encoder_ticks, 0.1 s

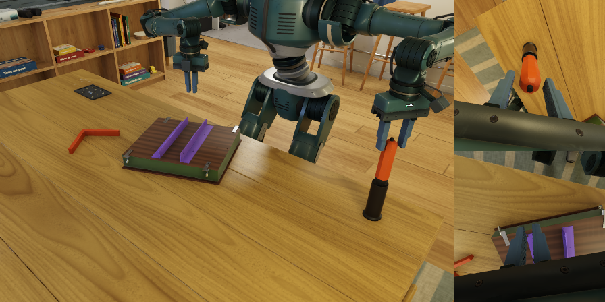R joints 63 50 -70 131 -104 100 -128, 330 -171 153, 0 0 -100, -42 91 0, 11. L joints 121 90 -117 97 -90 94 -119, 370 521 218, 0 0 -100, 80 -60 0, 44. Torso joints 391. Base. Camera 1190 725 661, -65 -55 -52, -65 76 0
2760,2616,1252,3539,861,3188,592,11,3420,3071,717,3153,1029,3113,690,44,391,0,0,2048

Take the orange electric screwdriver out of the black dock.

2759,2617,1252,3538,862,3187,591,11,3388,3071,701,3152,1023,3066,689,44,391,0,0,2048
